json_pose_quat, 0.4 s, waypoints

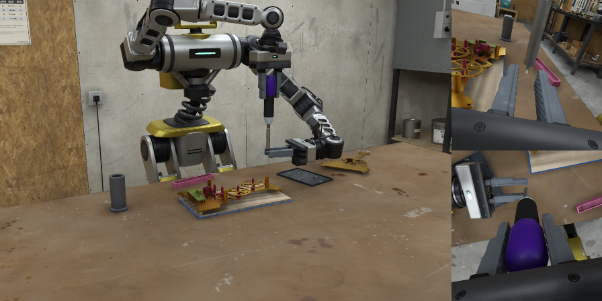R 456 34 267, -1 0 -100, 0 -100 0, 35. L 455 43 93, -17 -98 1, -98 17 0, 20. Base. Camera 1568 -702 450, -85 46 -25, 47 88 -1
{"right": {"position": [0.456, 0.034, 0.267], "rotation": [0.001, 1.000, 0.001, -0.006], "gripper": 0.035}, "left": {"position": [0.455, 0.043, 0.093], "rotation": [0.543, 0.453, -0.540, 0.456], "gripper": 0.020}, "base": [0.000, 0.000, 0.000]}

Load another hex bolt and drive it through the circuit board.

{"right": {"position": [0.456, 0.033, 0.270], "gripper": 0.025}, "left": {"position": [0.455, 0.047, 0.093], "rotation": [0.541, 0.457, -0.542, 0.452], "gripper": 0.017}}
